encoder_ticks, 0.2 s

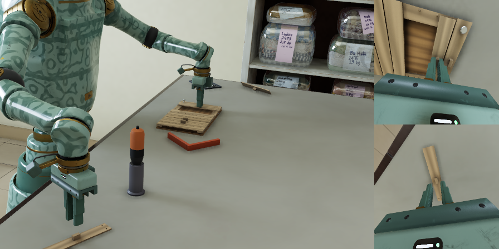R joints 41 62 -17 54 95 -108 -50, 436 -653 61, 0 -1 -100, -87 50 0, 20. L joints 44 54 -45 97 95 -108 63, 472 362 34, 1 0 -100, 2 100 0, 7. Torso joints 290. Base. Camera 897 -1514 643, -23 91 -34, 96 26 6
2513,2748,1849,2660,3127,820,1484,20,2551,2668,1539,3148,3132,817,2769,7,290,0,0,2048

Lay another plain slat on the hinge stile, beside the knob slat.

2512,2749,1850,2662,3128,820,1485,20,2548,2670,1539,3151,3132,821,2769,0,289,0,0,2048
